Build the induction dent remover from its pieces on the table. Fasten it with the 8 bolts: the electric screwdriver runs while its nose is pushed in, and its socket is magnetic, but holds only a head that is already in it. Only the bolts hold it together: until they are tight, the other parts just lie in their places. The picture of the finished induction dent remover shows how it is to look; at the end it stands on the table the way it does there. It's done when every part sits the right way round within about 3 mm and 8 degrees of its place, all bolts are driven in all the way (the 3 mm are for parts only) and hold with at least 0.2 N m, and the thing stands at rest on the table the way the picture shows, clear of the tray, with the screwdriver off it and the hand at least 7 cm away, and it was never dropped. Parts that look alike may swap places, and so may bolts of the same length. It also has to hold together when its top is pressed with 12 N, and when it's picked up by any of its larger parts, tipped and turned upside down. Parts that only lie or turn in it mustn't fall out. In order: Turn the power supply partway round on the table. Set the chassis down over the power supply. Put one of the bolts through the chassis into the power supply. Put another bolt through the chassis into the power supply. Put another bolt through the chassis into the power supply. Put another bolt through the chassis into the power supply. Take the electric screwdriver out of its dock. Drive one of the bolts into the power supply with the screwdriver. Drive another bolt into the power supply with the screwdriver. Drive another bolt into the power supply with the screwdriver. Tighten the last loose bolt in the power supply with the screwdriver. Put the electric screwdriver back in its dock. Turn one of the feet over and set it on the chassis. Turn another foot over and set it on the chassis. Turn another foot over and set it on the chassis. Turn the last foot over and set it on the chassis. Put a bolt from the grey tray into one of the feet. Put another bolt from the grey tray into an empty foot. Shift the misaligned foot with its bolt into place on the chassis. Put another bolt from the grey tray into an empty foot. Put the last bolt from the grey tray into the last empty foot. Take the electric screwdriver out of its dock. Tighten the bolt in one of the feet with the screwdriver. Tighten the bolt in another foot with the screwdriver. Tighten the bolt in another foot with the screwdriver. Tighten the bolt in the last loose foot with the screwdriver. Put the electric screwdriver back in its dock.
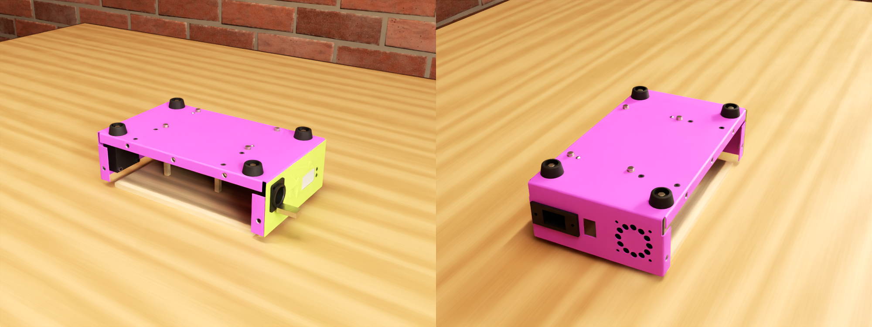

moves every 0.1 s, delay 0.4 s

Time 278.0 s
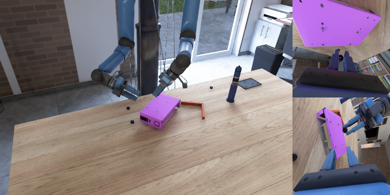C534 R493664493586546478540413472035e475623579 L519664501446584491457463417018e567612581

R490509488512509524500 L523499508479514478500
R490510487511510523500 L522500506480515477500
R492511486511511522500 L522503506482515475500
R496511486510512522500 L523507507484514474500
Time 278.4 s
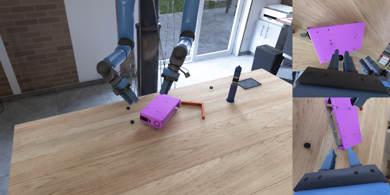C534 R488669487554583486567448447040e474622573 L531664506471587460428453449018e571621605

R500511488508511520500 L522508508487513476500
R502511490506510517503 L520509508490512479500
R502512493504507512500 L515510506493509484500
R502513496502504507500 L508510504496505491500
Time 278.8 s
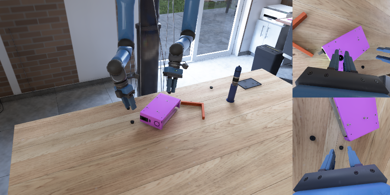C534 R485673481525597494569478431040e475621567 L540665509490582444407472475018e573622615

R501511498501502503500 L503507501498502496500
R500508499500501501494 L500505500
R500504500
hold
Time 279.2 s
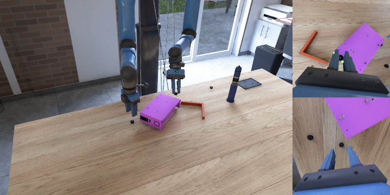C534 R486679477501600500562500421043e479619557 L548669512503575433400499494018e577623624

R501500500500500500504
hold
hold
L500500500
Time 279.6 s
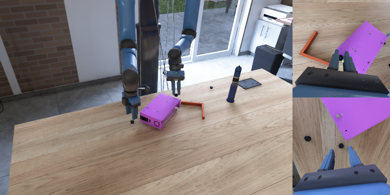C534 R486682477500600500561500421037e479619557 L548671512504574433400500494018e577623624

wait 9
L500500499
L501500493
L502500487
L501501483
L501502482
